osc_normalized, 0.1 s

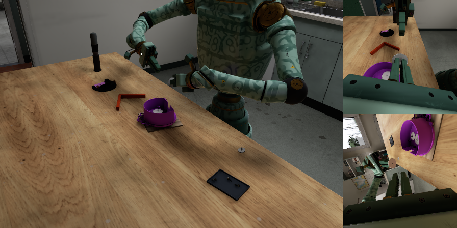R 411 -76 181, 0 92 -40, 2 -40 -92, 8. L 414 57 167, 3 -91 -42, -97 7 -22, 5. Base. Camera 1037 912 649, -50 -70 -52, -82 57 2

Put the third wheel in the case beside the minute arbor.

[-0.027, -0.056, 0.038, 0.140, 0.070, -0.026, 0.84, -0.025, -0.103, 0.053, -0.146, 0.074, 0.004, 1.00, 0.000, 0.000, 0.000]
